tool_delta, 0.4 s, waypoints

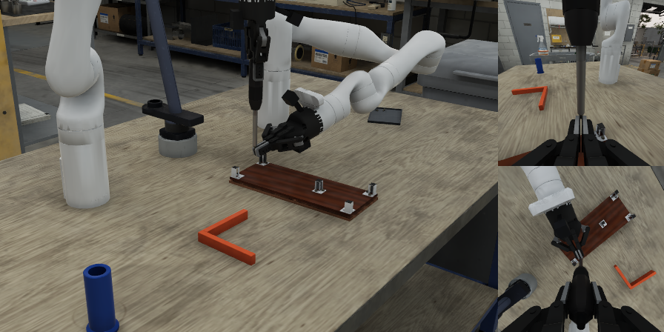R 18 296 1261, 1 100 0, 23 0 -97, 28. L 37 483 1274, -79 27 -56, -58 0 82, 2. Camera 571, 0 38 92, 100 -1 0

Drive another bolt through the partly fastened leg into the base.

R498501500500501500472 L501500500500501500498
